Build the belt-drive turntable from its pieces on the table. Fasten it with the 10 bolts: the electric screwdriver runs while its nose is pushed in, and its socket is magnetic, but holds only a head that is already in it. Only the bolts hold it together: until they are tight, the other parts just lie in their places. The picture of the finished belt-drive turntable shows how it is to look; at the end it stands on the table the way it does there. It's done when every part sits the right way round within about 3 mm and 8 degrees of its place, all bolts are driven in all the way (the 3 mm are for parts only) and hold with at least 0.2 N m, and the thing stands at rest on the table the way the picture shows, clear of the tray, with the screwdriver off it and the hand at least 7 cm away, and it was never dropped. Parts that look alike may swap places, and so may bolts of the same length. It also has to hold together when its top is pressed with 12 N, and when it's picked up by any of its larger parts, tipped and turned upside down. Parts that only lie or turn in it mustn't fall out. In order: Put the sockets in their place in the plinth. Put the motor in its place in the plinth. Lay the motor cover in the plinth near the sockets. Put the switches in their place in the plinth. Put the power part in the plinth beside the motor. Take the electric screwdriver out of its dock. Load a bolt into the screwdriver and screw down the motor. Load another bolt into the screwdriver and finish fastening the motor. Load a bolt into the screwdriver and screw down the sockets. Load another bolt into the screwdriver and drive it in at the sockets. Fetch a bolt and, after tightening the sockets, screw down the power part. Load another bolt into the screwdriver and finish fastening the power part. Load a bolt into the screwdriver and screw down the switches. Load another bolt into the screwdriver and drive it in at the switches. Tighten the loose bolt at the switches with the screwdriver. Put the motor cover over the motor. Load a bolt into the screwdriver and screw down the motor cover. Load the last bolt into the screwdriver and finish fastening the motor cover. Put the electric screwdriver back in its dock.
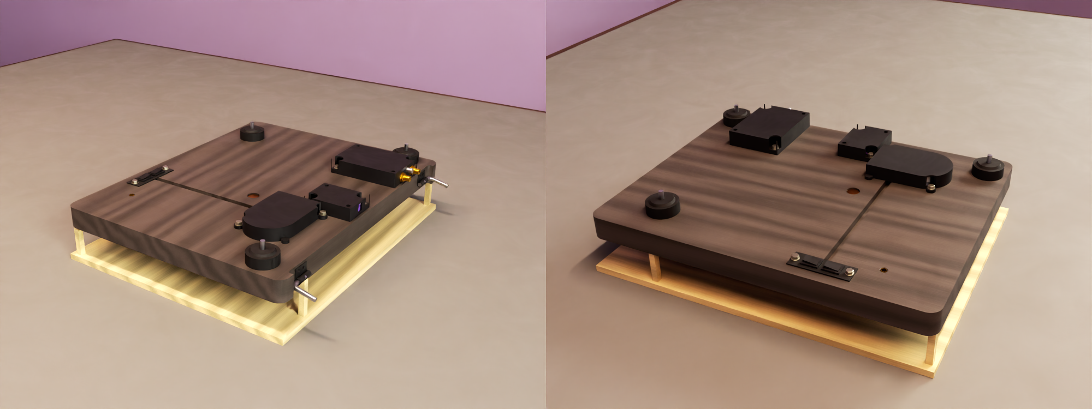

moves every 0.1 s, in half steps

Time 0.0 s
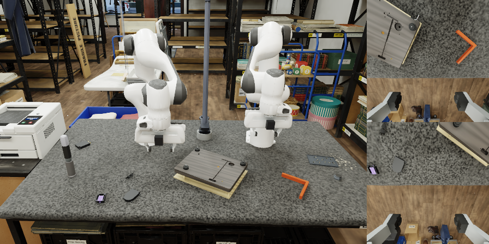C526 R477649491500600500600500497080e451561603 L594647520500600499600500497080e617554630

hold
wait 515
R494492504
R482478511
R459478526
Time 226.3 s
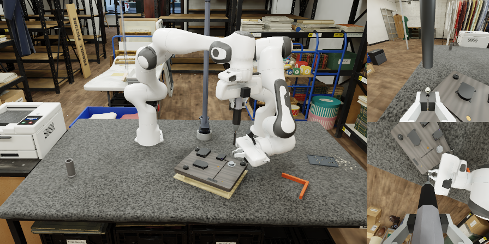C526 R558608514501600499592500540032e468569593 L558668514403510477477500597002e607564595

hold
hold
hold
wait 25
R502502500
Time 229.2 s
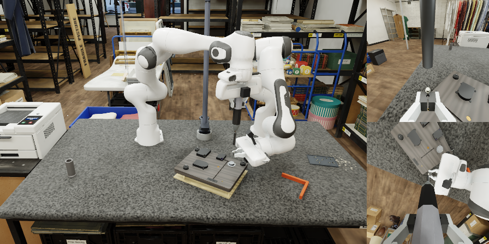C526 R558608514501600499592500540032e468569593 L558668514403510477477500597002e607564595

R504514500
R506522500
R504522500
R502518500
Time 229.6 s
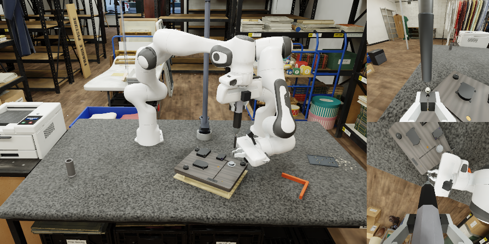C526 R559613514501600499592500540032e468570592 L558668514403510477477500597002e607564595

R500516500
R500512500
R500508500 L500498500
R500506500
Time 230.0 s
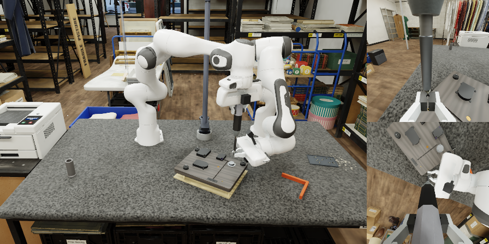C526 R559616514501600499592500540032e468569593 L558667514403510477477500597002e607564595

R498504500
R500502502
R500504502
R500508502
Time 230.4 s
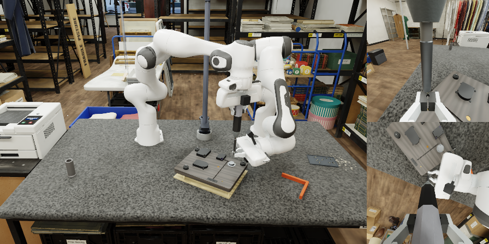C526 R559617514501600499592500540032e467569593 L558668514403510477477500597002e607564595

R500512502
R502514500
R502514500
R500516500
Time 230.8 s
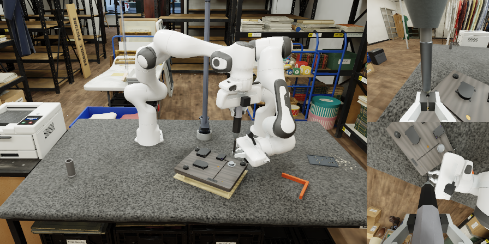C526 R559618514500600499592501540032e468569593 L558668514403511477477500597002e607564595

hold
L500496500498500502500
L500496500498500502504
R500504498 L500496500
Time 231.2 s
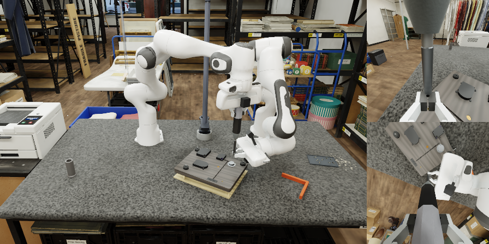C526 R559619514501600499592500540032e467569593 L558668514403510477477500597002e607564594

R500496498
R500492498
hold
hold
hold
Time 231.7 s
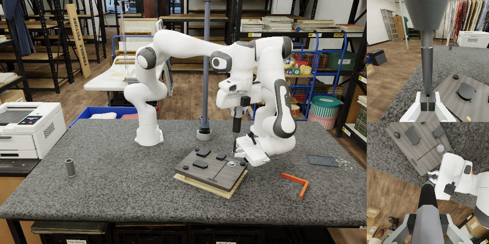C526 R559618514500600499592500540032e468569592 L558668514403510477477500597002e607564595

hold
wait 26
L500500500500500500515
L500500500500500500511
hold
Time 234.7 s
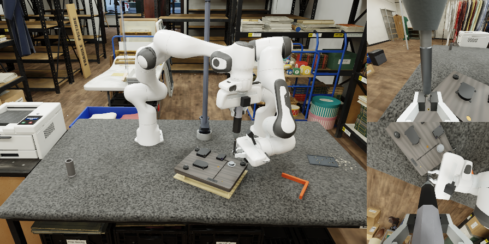C526 R559618513501600499592500540032e468569593 L558668514403510477477500597013e607564594

hold
hold
hold
hold
R500488502
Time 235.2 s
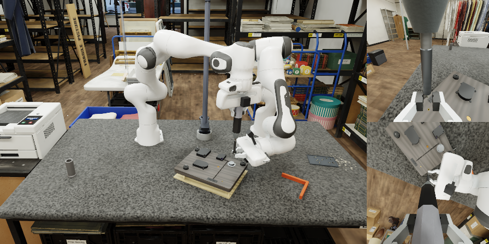C526 R559618514501600499592500540032e468569593 L558668514403510477477500597013e607564595

R500474502
R503470520 L514500503
R504476548 L534500508
R506492576 L563502515
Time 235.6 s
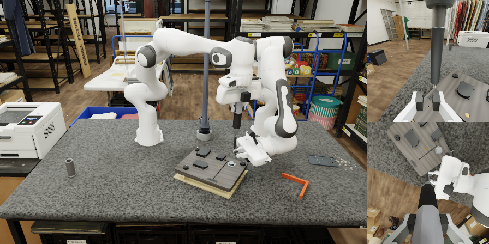C526 R559614518501600499592500540032e467567596 L561668515403510477477500597013e608564595

R504508588 L583508520
R504522594 L597512519
R504530594 L599514517
R506540590 L601516519e517510477
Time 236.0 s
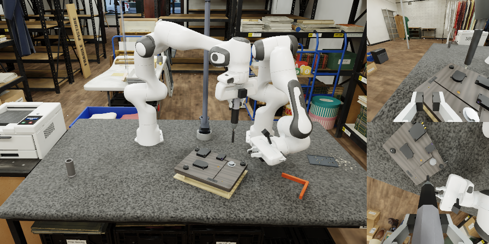C526 R560618537501600499592499540032e464560610 L580670519403510476476500597013e614563593

R508554580 L601518521
R505568562 L603520521
R502580542 L605520519
R501580520 L605520519
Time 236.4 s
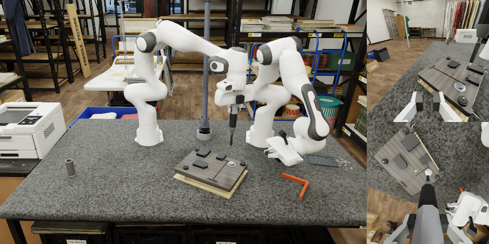C526 R561632551501600499592500540032e463558617 L601674524403510476476500597013e618566587

R500576504 L603520519e516530451
R502560500 L601522519
R500544500 L601522519502500498500
R500522500 L599524519504502490500
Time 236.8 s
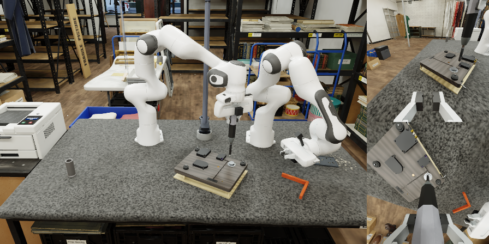C526 R562645551501600499592500540032e464559613 L620677527403511477477500597013e623572578

L593524520505504478500e513514483
R500498500 L587522518506506468500
L583518516508506462500
L581518518508506462500
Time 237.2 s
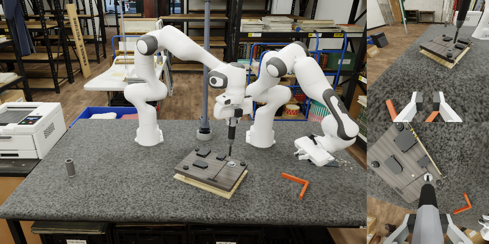C526 R561647551501600499592500540032e464559613 L639682532406528480479500598013e625573577

L579522520506508462500e490498502
L577524526506508460500
L574522531506506460500
L572518535506506460500
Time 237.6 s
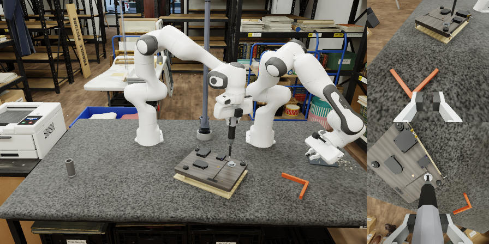C526 R561647551501600499592500540032e464559613 L658687538418556486484501599013e623572578

L568520539506506460500e478496507
L566520543506506460500
L564522549506506460500
L561520553504508460500
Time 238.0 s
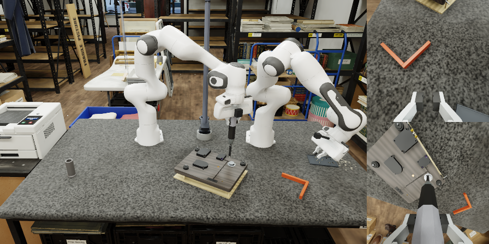C526 R561647551501600499592500540032e464559613 L672691547437577492488501599013e619571580

L551522560504506460500e460502506
L543520566504506460500
L537520572504506458500
L533518573502506458500
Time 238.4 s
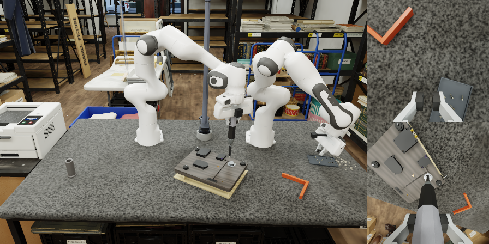C526 R561647551501600499592500540032e464559613 L681695560460592496492501600013e611571581

L529520571504506460500e446512505
L527522571504506460500
L527526573502506460500
L523538569500506464500
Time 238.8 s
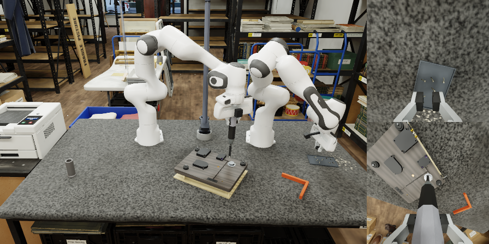C526 R561647551501600499592500540032e464559613 L687699575487599498497502600013e604573582

L519554557501504472500e518522465
L510558536503502484500
L503548516
L498530502
